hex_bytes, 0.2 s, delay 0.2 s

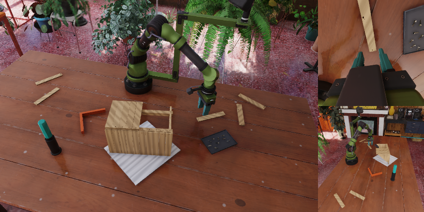R 244 816 821, 0 100 1, 32 1 -95, 44. Camera 887, 2 70 72, 100 -2 0

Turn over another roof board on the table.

803802807800800800882
